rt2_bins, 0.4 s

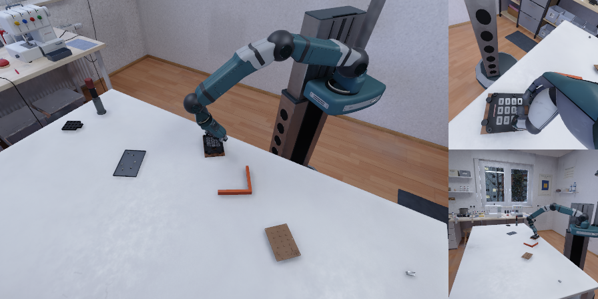R -66 -538 59, -43 2 -90, 69 65 -32, 10, tips 18 29 106, 17 65 108, 6 43 74. Base. Camera 660 -846 780, -63 31 -71, 43 90 2

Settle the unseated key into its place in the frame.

0 123 125 129 107 147 78 227 128 128 128 128 128 128 128 128 128 128 128 128
